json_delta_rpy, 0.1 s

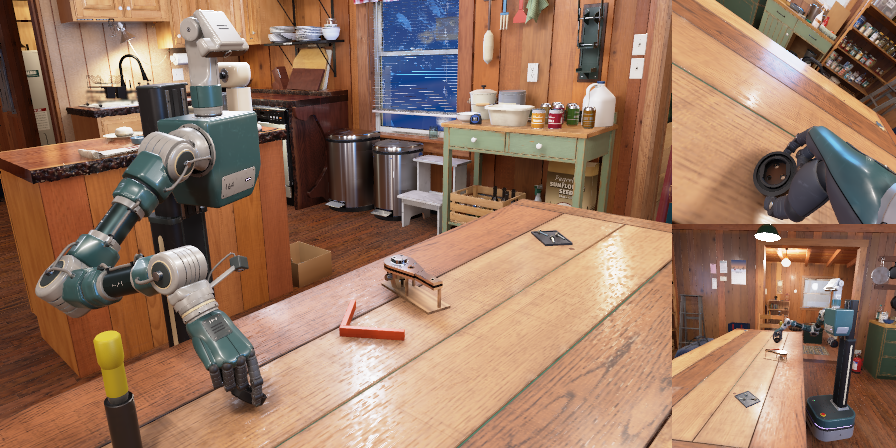R 455 -458 37, 4 11 -99, 94 -35 0, 41, tips 16 8 124, 15 83 125, 7 45 63, -10 43 56, -22 42 51. Base. Camera 968 -1055 558, -46 84 -30, 88 47 -4

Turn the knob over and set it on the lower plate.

{"arm": {"position": {"x": -0.5, "y": -0.6, "z": 1.3}, "rotation": {"roll": -4.6, "pitch": 1.6, "yaw": -0.2}, "grip": 0.27}}
